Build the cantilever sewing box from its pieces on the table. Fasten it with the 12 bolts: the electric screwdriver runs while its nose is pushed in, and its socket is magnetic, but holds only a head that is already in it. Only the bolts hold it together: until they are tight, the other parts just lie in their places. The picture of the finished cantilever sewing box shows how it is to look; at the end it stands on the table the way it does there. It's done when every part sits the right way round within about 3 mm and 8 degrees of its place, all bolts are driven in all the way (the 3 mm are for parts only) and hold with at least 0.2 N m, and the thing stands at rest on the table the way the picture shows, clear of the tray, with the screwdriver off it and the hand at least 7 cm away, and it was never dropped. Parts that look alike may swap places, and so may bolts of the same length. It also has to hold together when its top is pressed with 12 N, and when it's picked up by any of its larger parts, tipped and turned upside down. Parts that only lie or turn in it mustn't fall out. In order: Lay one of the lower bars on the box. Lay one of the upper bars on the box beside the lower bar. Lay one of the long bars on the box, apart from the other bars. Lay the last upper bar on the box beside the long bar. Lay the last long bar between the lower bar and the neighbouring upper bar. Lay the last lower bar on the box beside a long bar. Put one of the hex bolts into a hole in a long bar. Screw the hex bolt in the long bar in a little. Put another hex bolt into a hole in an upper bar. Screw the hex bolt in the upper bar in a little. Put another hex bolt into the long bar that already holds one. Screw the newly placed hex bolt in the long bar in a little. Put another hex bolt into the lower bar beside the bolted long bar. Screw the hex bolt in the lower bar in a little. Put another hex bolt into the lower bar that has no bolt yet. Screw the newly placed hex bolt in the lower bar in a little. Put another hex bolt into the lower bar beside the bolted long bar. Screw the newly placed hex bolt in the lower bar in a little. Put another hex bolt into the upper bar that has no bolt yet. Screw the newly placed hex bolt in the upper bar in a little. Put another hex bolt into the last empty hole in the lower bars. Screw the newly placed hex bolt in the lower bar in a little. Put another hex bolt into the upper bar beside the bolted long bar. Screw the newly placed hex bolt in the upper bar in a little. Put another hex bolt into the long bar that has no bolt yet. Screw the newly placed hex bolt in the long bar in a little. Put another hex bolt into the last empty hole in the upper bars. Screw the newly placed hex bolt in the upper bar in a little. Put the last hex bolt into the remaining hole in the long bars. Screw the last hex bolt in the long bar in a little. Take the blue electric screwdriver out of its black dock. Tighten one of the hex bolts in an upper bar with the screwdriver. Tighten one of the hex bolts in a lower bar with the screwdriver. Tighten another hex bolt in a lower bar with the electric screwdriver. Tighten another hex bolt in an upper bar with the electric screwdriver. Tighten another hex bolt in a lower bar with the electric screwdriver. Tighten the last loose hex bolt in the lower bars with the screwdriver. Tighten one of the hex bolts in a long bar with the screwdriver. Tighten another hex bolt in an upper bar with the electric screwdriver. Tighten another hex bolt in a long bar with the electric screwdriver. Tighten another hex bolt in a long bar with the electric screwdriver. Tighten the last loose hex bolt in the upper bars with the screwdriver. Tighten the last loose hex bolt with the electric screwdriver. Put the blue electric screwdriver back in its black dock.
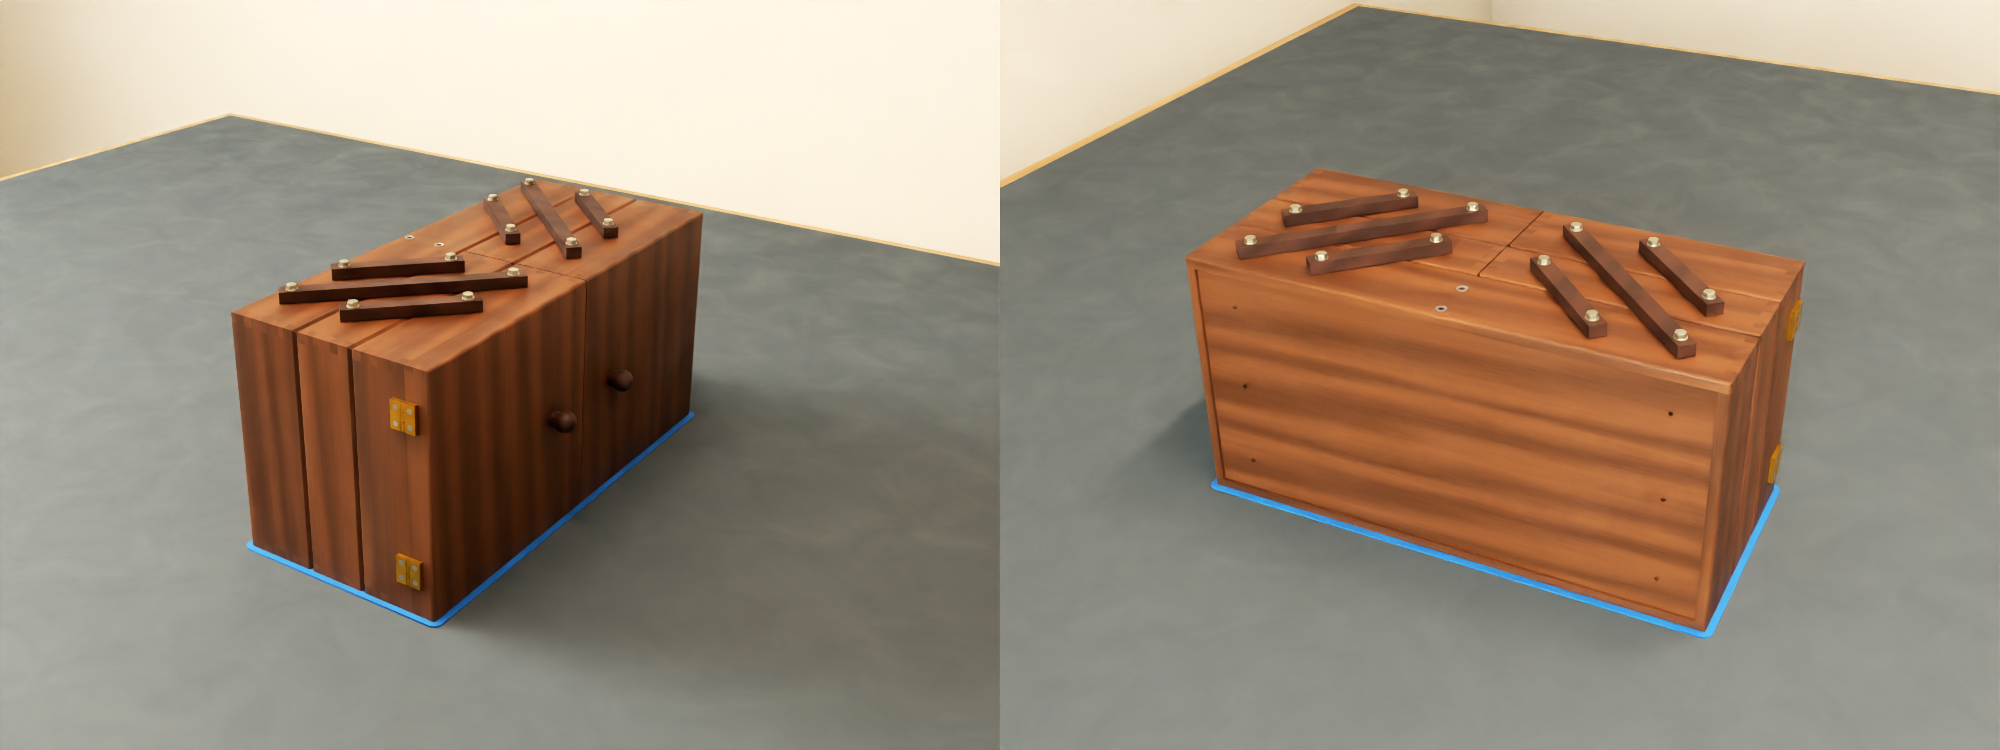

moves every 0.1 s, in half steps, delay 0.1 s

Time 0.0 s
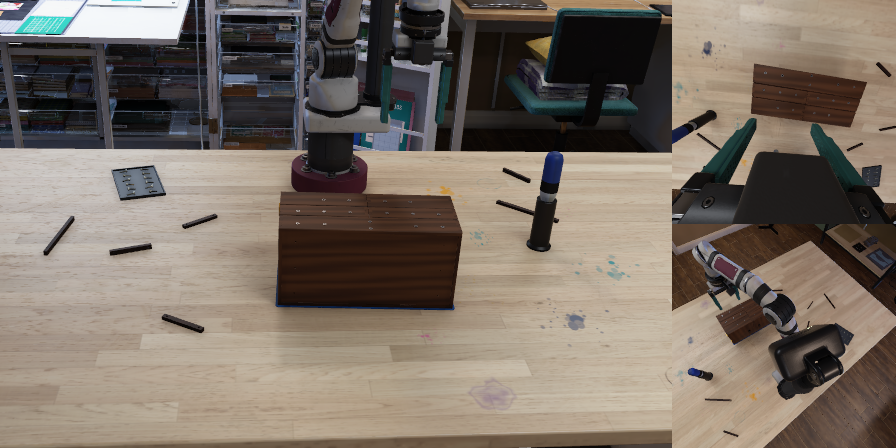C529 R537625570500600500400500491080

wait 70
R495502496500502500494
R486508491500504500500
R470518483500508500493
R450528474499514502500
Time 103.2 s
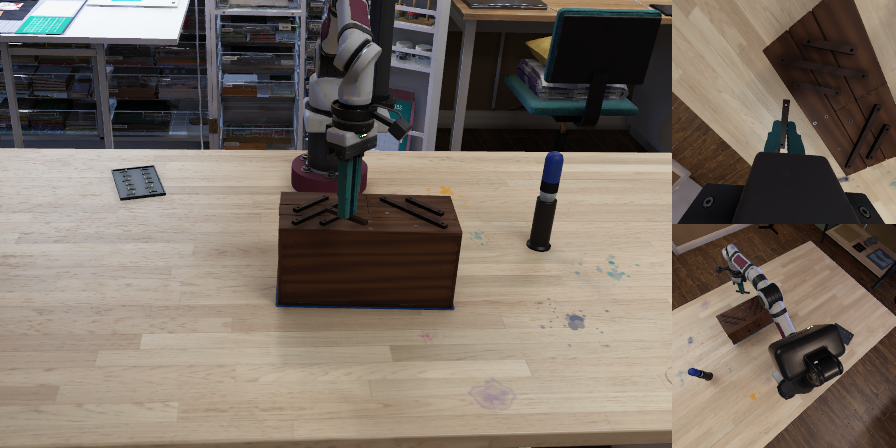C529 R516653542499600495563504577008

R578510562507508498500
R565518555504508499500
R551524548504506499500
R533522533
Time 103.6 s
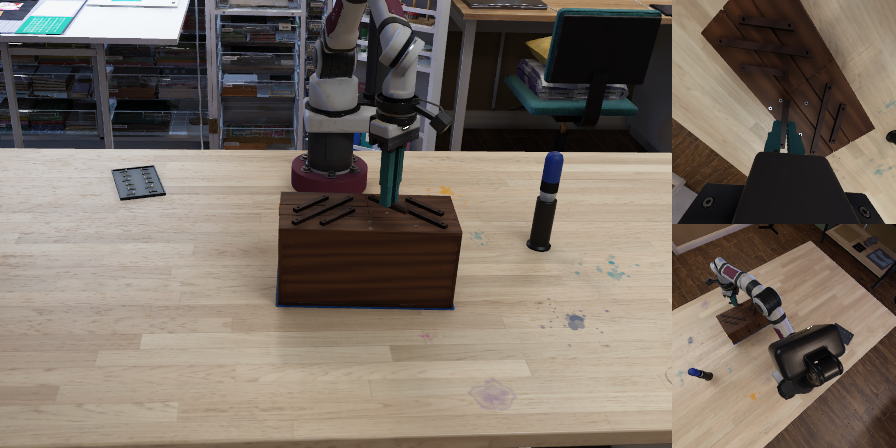C529 R530655553499600498567502574008

R517518517503502499500
R507510505
R502504501
hold
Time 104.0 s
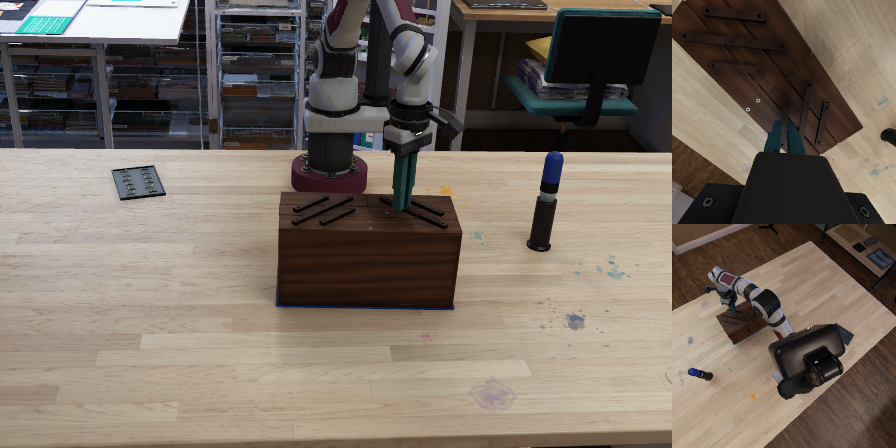C529 R535659557500600500569500573008

hold
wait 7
R500504500
R500506500
R500510500
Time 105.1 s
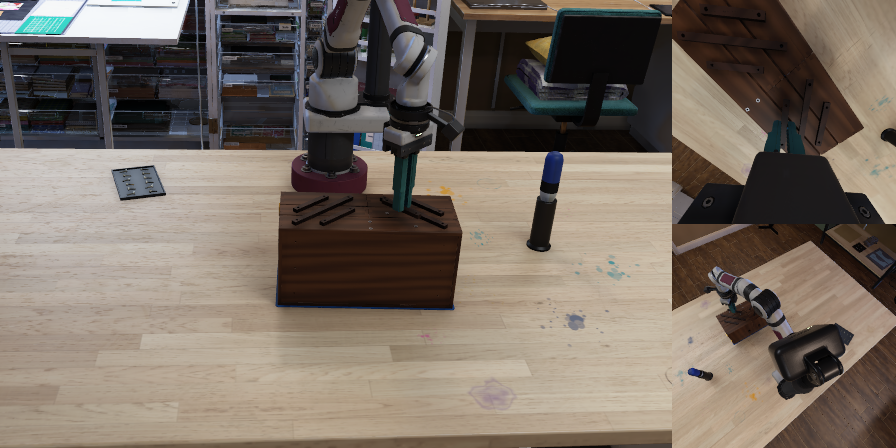C529 R535659557500600500569500573008

R502514501
R502514501
R500512500
R500510500
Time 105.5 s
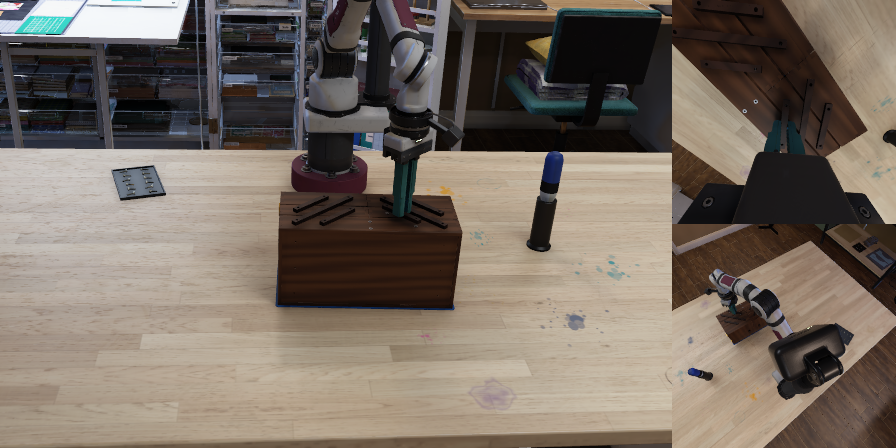C529 R535662558500600500569500573008

R500506500500500500514
R500502500500500500510
hold
hold
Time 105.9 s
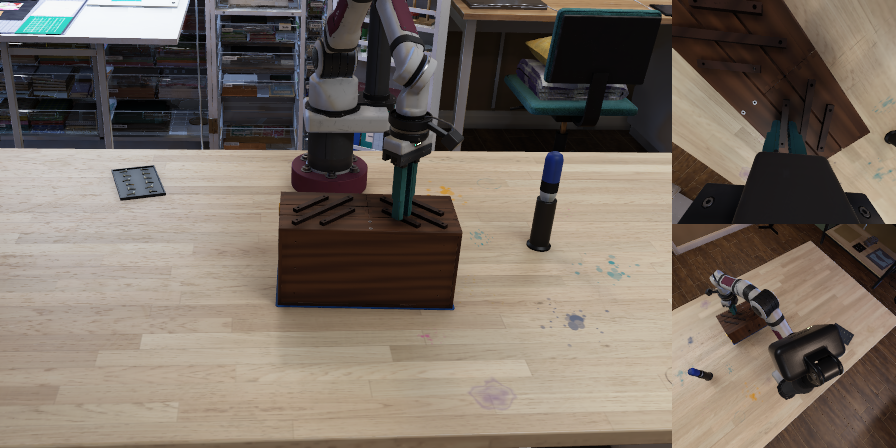C529 R535663558500600500569500573017

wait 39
R498492499
R494484498500500500503
R481474493498498499500
R465466490498494499500
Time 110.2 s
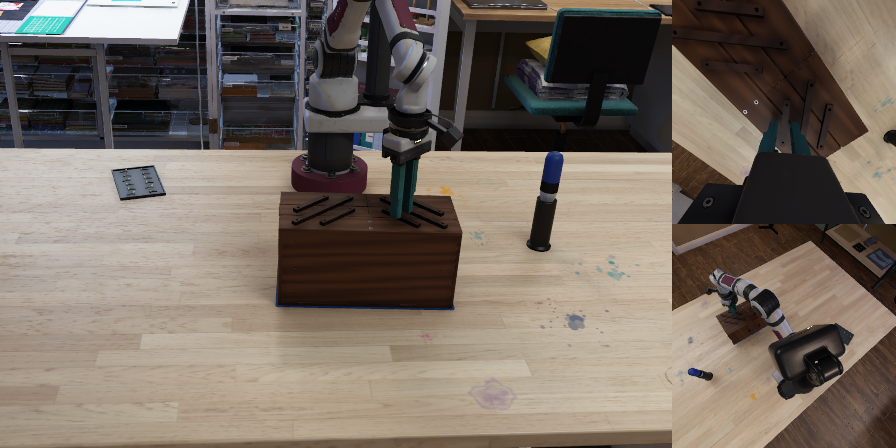C529 R534661557500600500569500573018

R441466485500488500496
R419470484500486500495
R404482485498484499500
R394494488497482501500
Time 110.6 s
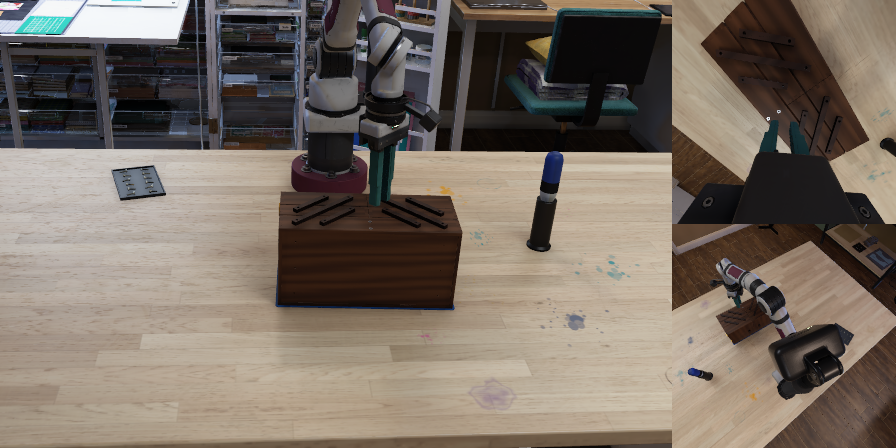C529 R523655554501600499563500577016

R389502494497482501500
R390506499497482501500
R390510505497482503503
R390512512499480504500
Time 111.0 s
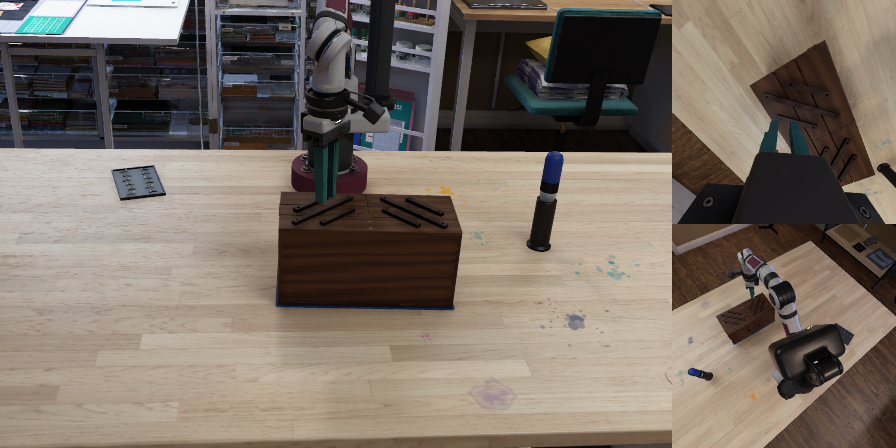C529 R497654553502600497551501586016

R390514516499480504495
R391516519497482503494
R396518524496482505500
R398518529498482506500
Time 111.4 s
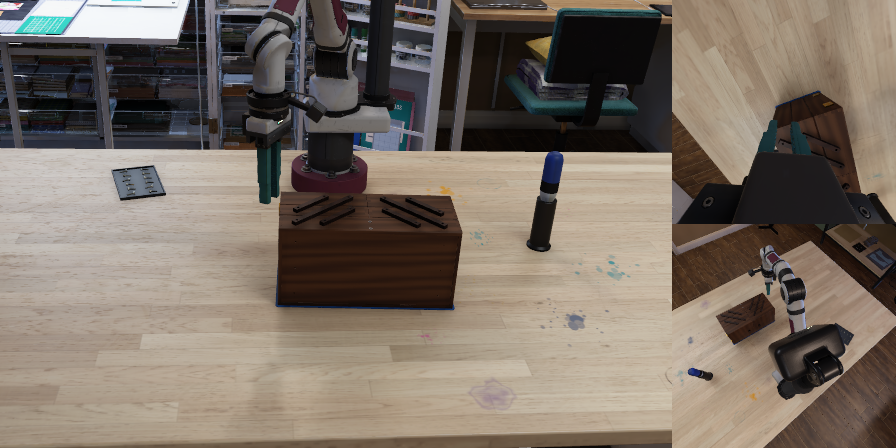C529 R477657556501600496540503592014

R398520536501482504500
R398522542499482504500
R402520550498482506500
R406518556498484506503
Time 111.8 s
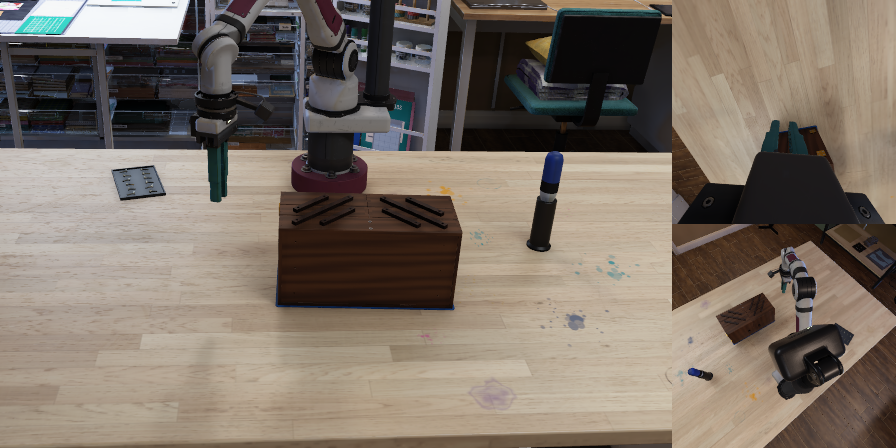C529 R455661563500600494527505596013

R409520559500484506500
R410520561500482506497
R412522568500482506500
R416522574500482506500
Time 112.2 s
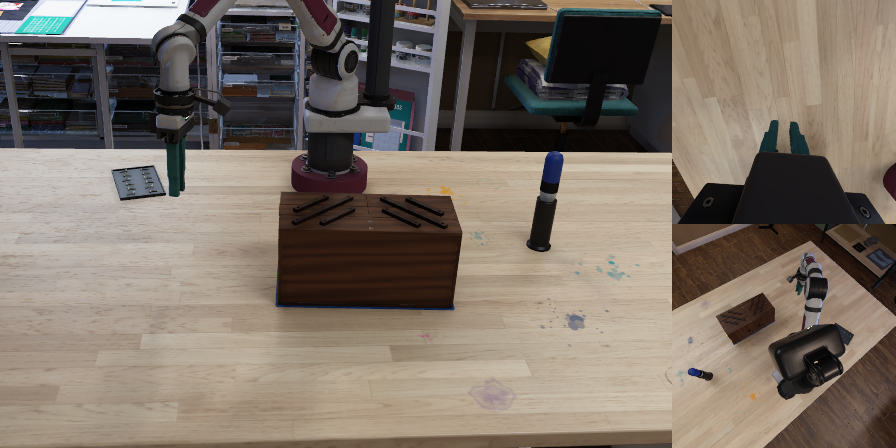C529 R433665577498600492513508599015

R419522579502484507500
R422520582502484507500
R427524584502482507500
R432528584502482507500
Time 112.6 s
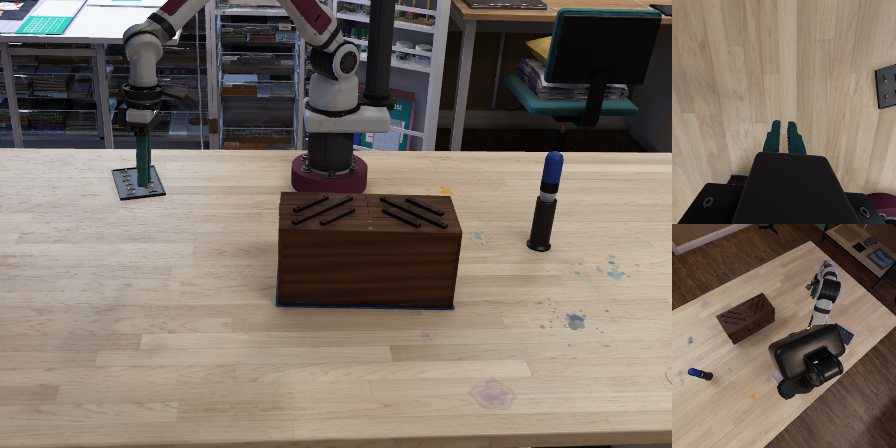C529 R418669592496600492502508600010

R437532586502484505500
R441534589504484506500
R448530592504484508500
R453528596504484508500
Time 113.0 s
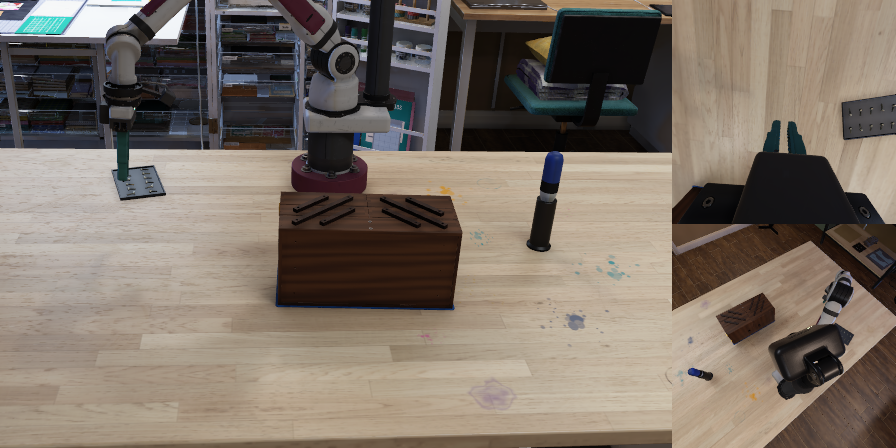C529 R403676612493599492487507599010

R459528598504484506500
R464528600506484506500
R469526604506484506500
R473528605506484506500
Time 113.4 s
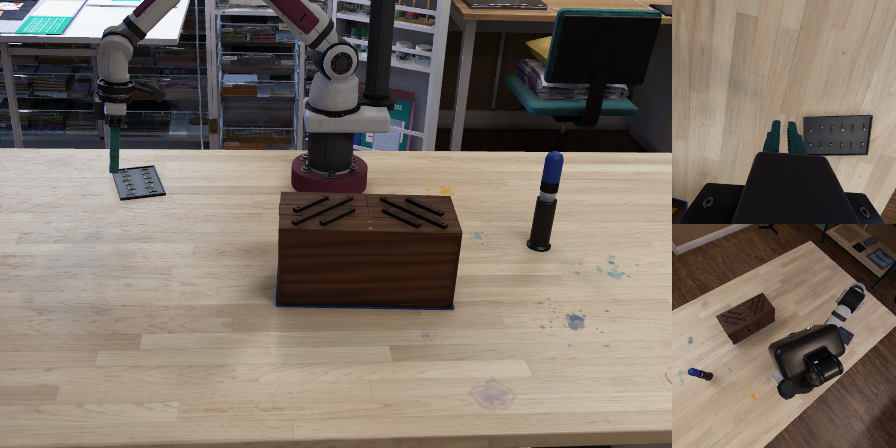C529 R395682633490599493475505597010

R479528594506486506500
R484528579505488504500
R492522559506492502500
R495514537504494501500
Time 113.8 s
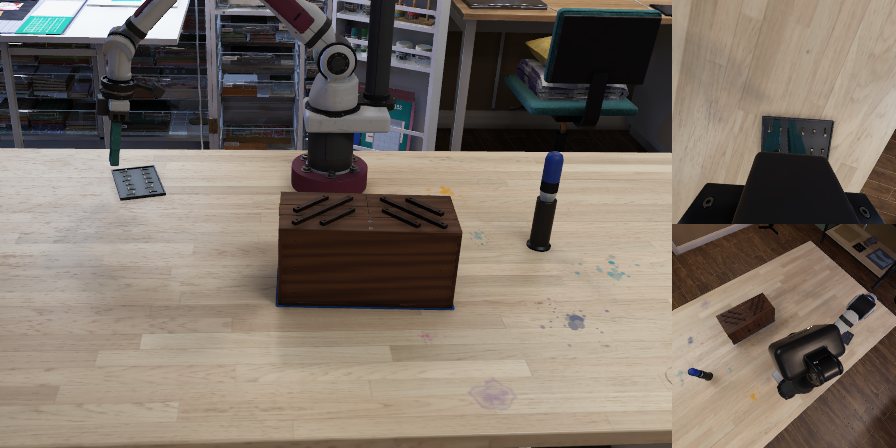C529 R390688652488599494466501594010

R498508516
hold
hold
hold
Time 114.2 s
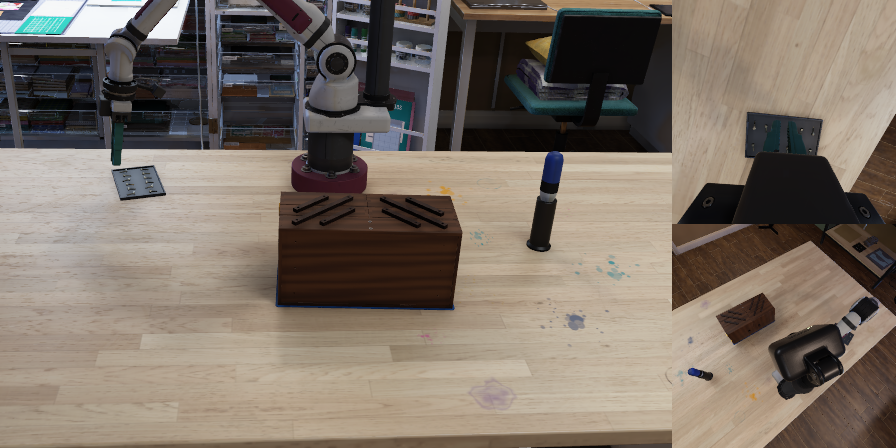C529 R390689655488599495464500593010

hold
hold
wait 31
R503500497
R507504487498500495500
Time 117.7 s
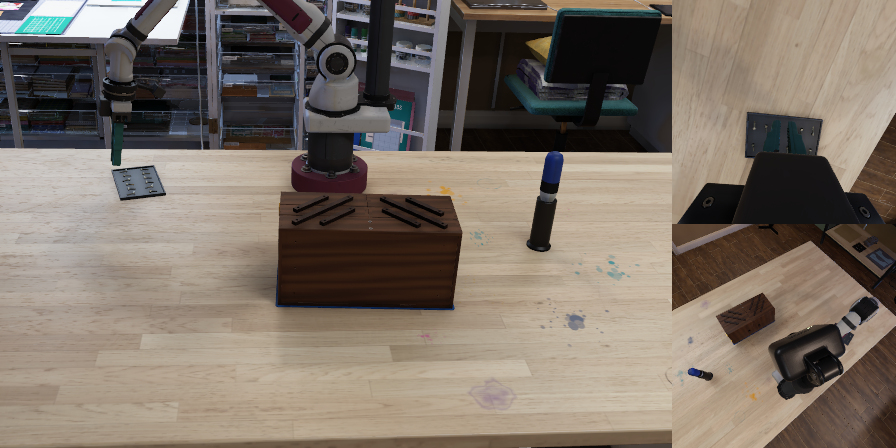C529 R390689655487599495464500593010

R513508475495500490500
R521512465495498485500
R527516459493498483500
R527518459492500482500
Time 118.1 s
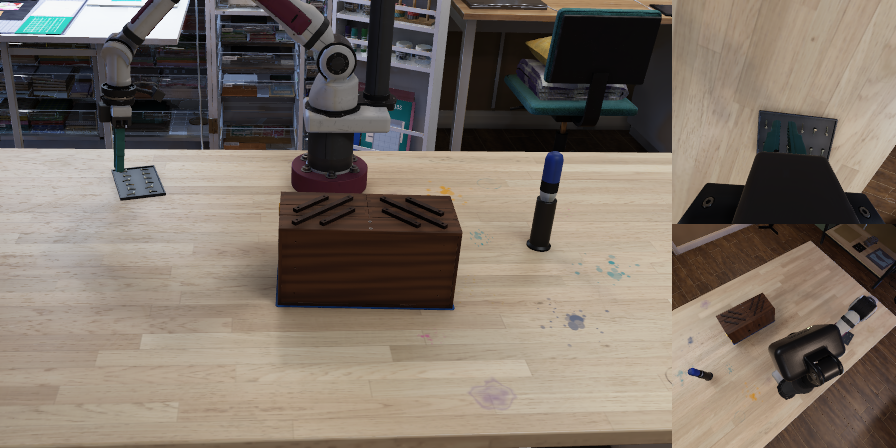C529 R394691648497600492464507593010

R523516466493500485500
R513510481494498492500
R505506491
hold
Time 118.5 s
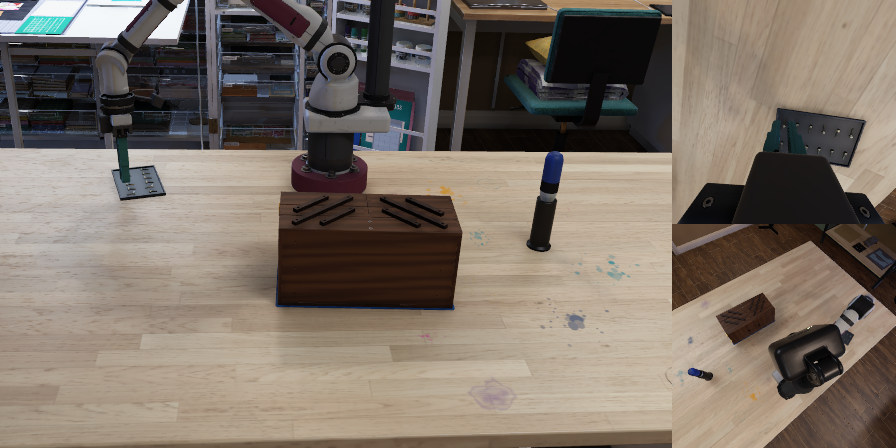C529 R398694643504599488464513592010

hold
hold
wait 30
R504502501
R509508503
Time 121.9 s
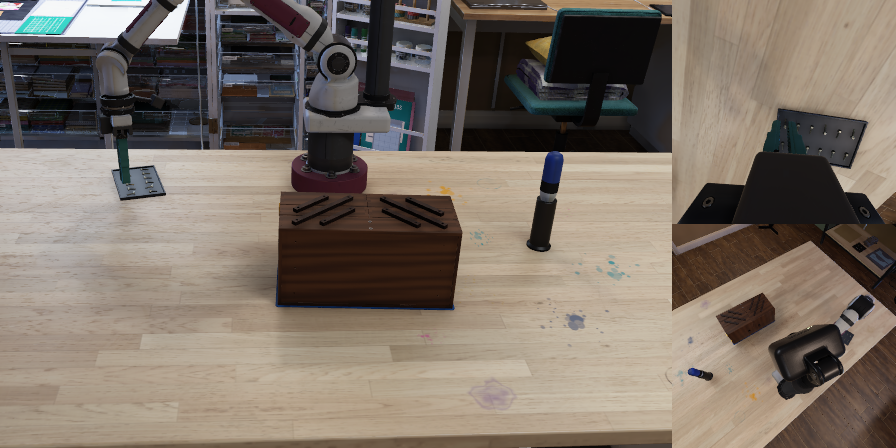C529 R398694643504599488464513592010

R515514505501502498500
R521522507
R519526507
R513524505
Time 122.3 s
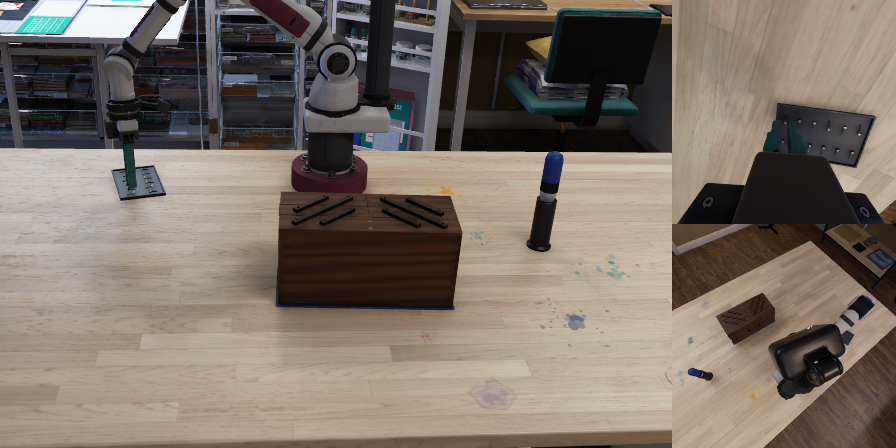C529 R401698644505599488465513593010

R508518503
R502514501
R500510500
R500506500
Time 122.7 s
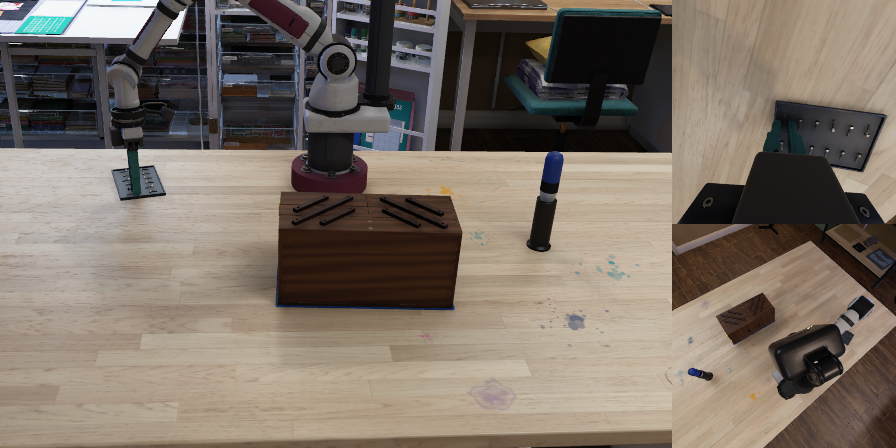C529 R403701645505599488465513593010

R500504500
R500502500500500500490
hold
hold
hold
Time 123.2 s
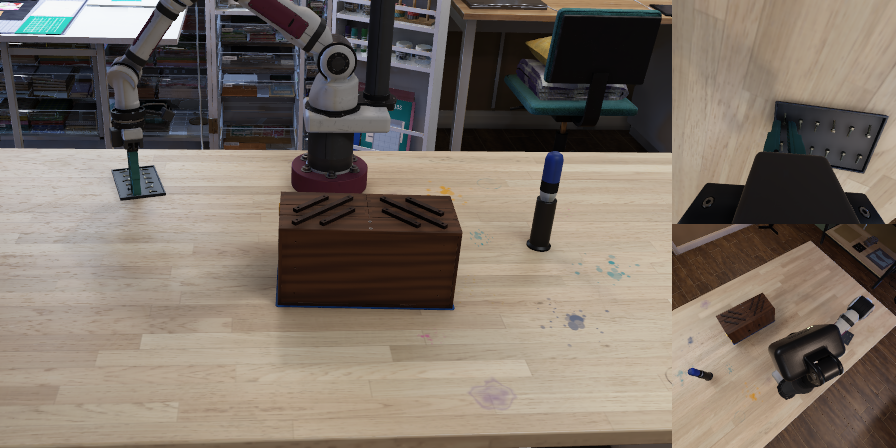C529 R403702645505599488465513593006

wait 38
R500500500
R500496500
R500488500
R503480497
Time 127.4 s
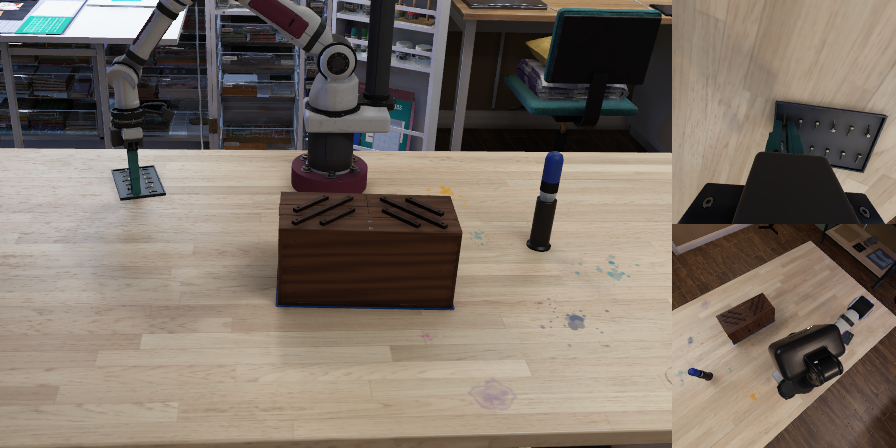C529 R403700645505599488465513593006

R508474490499500497500
R517470483498502495500
R534464472493504489500
R551458459492506482500
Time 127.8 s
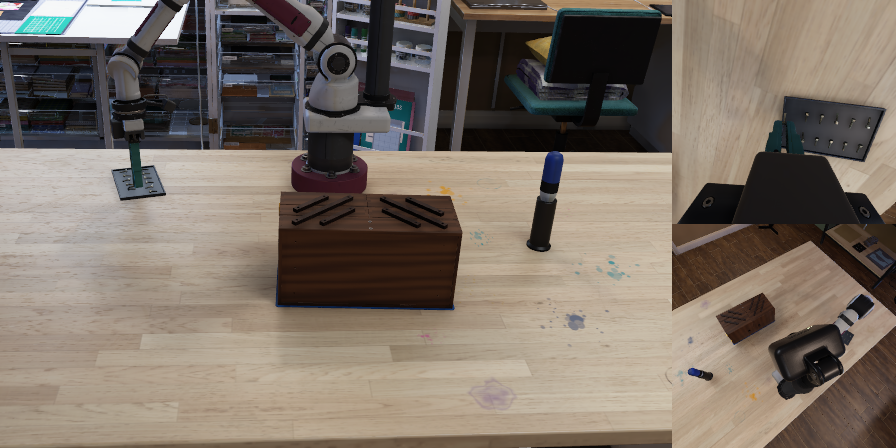C529 R405695642507599487466515593006

R564454446491508478500
R575452438490510475500
R581450433489510473500
R580452435487510470500
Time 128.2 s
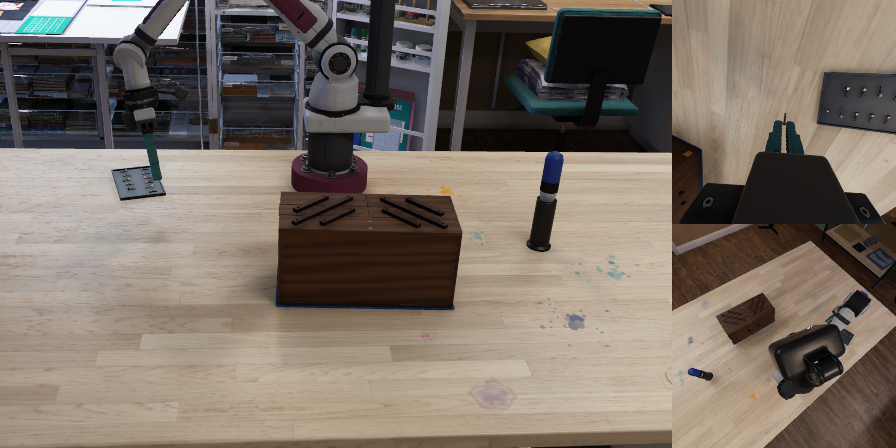C529 R419685631520596480475525594006

R584452437487512470500
R587452435490512469500
R586454437490510469500
R588456438490512469500
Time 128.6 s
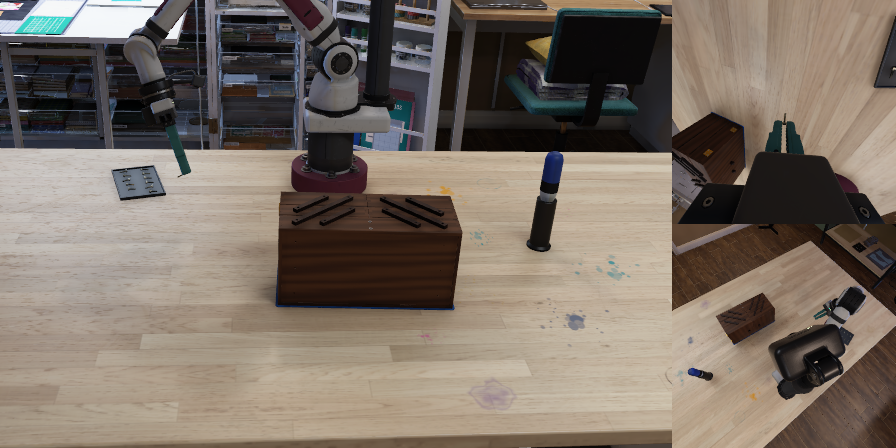C529 R439674616539587471491535593006

R590456439491512467500
R589456441493512466500
R593456442493514466500
R596456445492514463500
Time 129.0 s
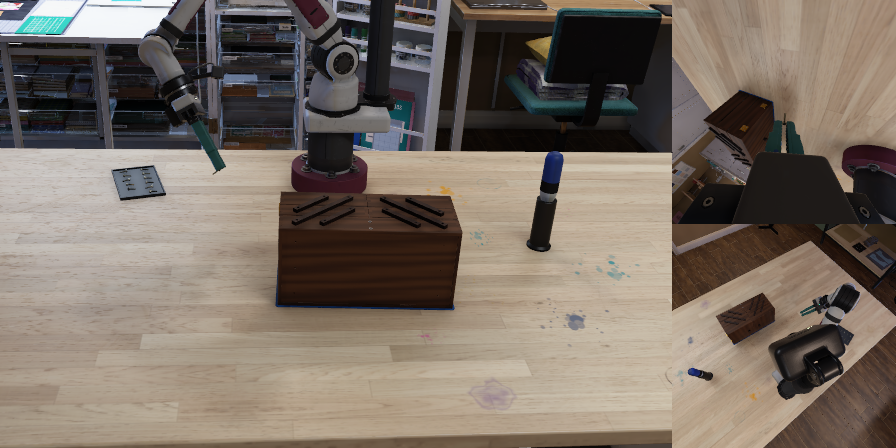C529 R456666605552577464506539592006

R598454446493514461500
R596454445495516460500
R595458443496516458500
R594464444497518456500
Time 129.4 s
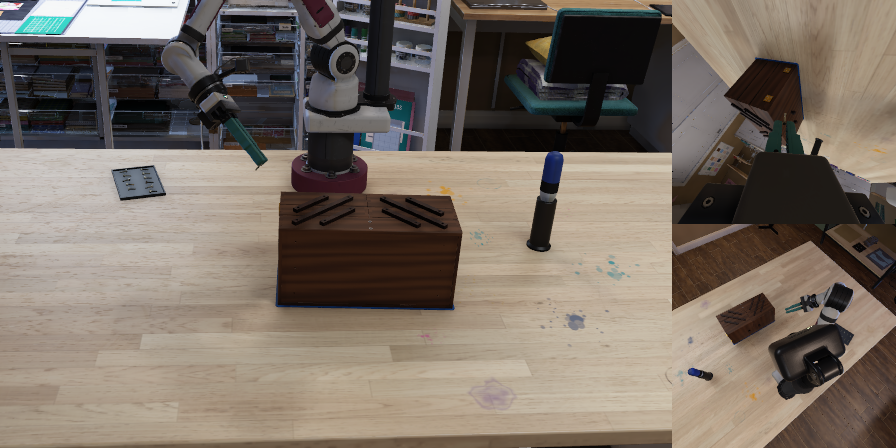C529 R479656592567558454529537588006

R595468447497520454500
R597472448500522451500
R597482450502524448500
R590494451504526446500
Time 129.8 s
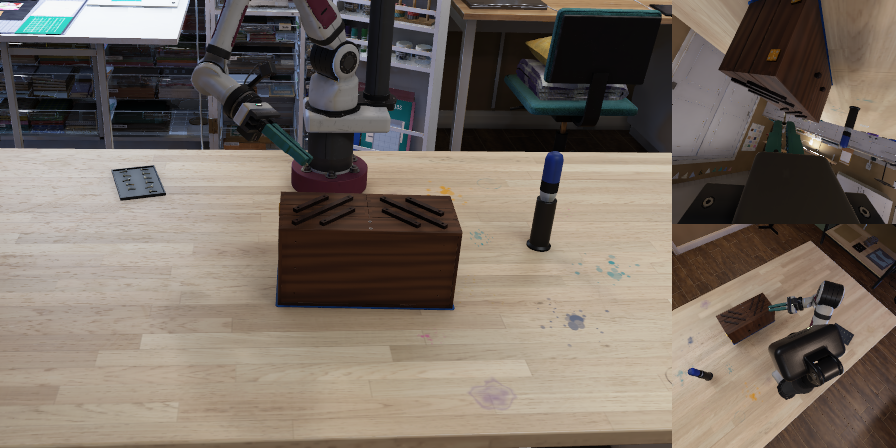C529 R499650581575534443552522582006

R574508459507528451500
R554522468508526460500
R535528481506518472500
R519528488506512483500
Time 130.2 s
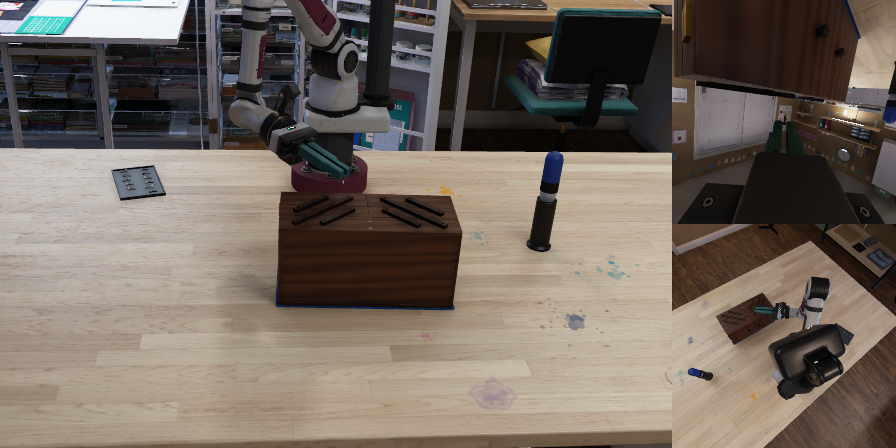C529 R512654574572515432569500572006

R508520494
R503512499501502498500
R500506500
hold
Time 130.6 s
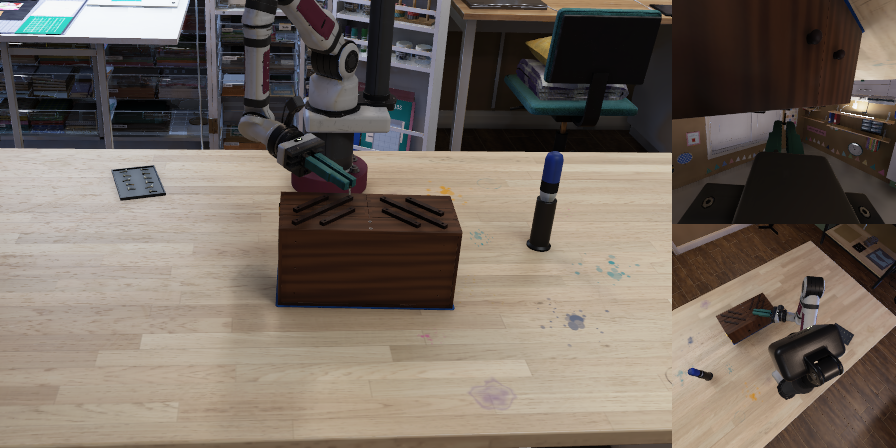C529 R513657573570514430571497571006

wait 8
R498502499
R498504499
hold
R500504500
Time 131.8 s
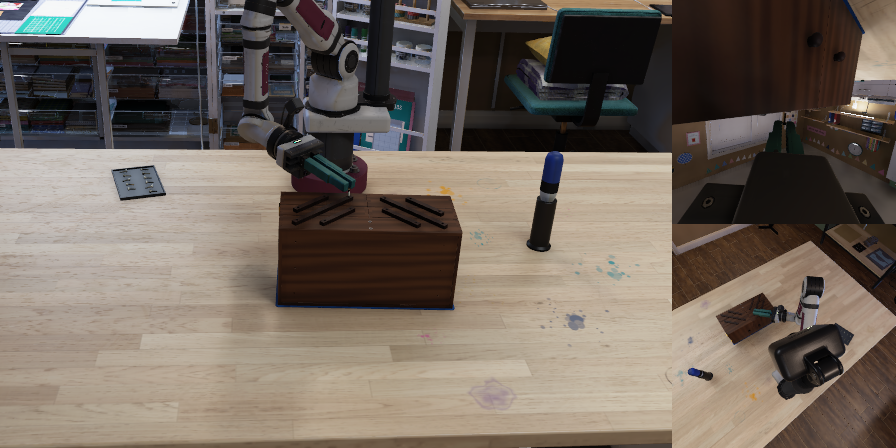C529 R513657573570514430571497571006

R502506501
R502506501
hold
hold
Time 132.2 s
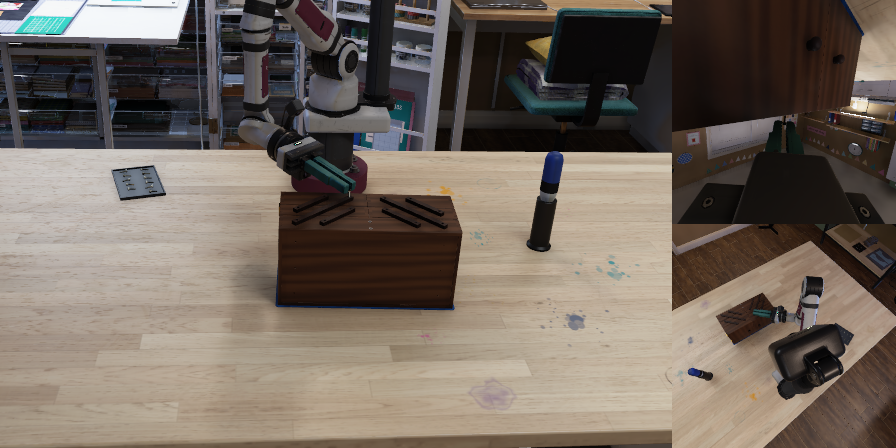C529 R513658573570514430571497571006

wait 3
R500502500
R500506500
hold
hold
